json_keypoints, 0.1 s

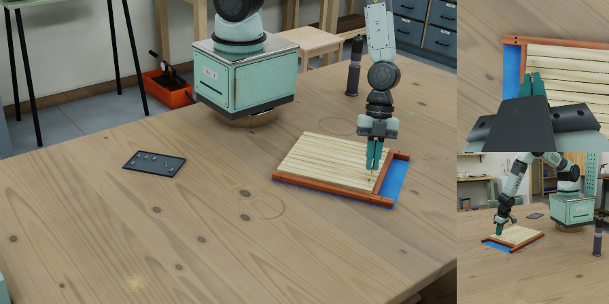R 510 17 61, 23 -26 -94, -71 -70 3, 6. Camera 1258 -960 778, -71 50 -50, 58 82 0
{"arm": {"points": [482.8, 48.1, 173.5, 519.0, 25.8, 60.6, 500.6, 7.5, 61.3]}}

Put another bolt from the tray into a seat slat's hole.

{"arm": {"points": [482.7, 48.0, 164.5, 516.9, 23.6, 51.7, 502.7, 9.6, 52.2]}}
